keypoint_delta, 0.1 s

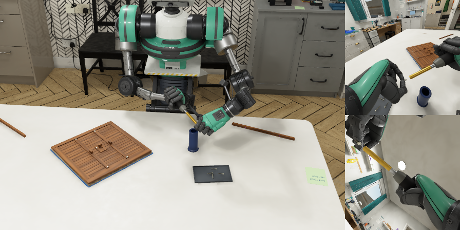R -37 813 1364, -76 2 -65, 27 -90 -34, 0, tips 35 66 101, 20 37 69, 5 35 70, -9 30 66, -22 29 65. L 106 875 1282, -41 84 35, 75 10 65, 0, tips 18 -38 106, 19 -51 108, 7 -45 63, -10 -43 57, -22 -41 52. Base. Camera 1027, 0 53 85, 100 0 0

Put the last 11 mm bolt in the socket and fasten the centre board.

R502501500498510507495510506t499505497i500506487m500508486r499511488l499512483 L500500500500500500500500500t500497499i501505496r500500500l500500500
